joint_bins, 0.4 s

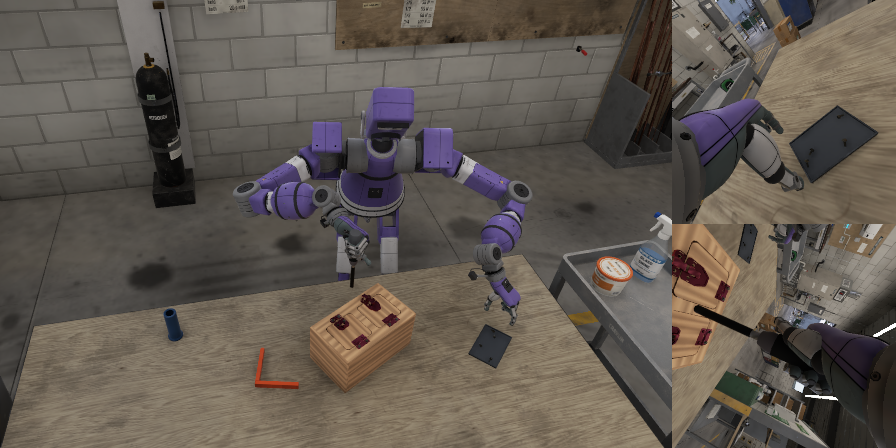R joints 98 55 -58 128 41 -55 -32, 572 -115 378, 93 -16 -32, 14 99 -7, 0, tips 65 96 78, 21 30 73, 6 27 62, -12 24 57. L joints 67 68 -55 108 33 -80 89, 501 393 87, 1 -1 -100, -68 -74 0, 52, tips 15 -1 125, 15 -92 125, 6 -44 75, -10 -40 66. Torso joints 417. Base. Camera 1593 -203 1386, -76 3 -64, 1 100 3

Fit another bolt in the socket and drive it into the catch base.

128 128 128 128 128 128 128 0 128 128 128 128 128 128 128 128 128 128 128 128 115 123 132 126 116 126 173 74 128 117 114 129 139 116 128 128 128 128 128 128 128 128 128 128
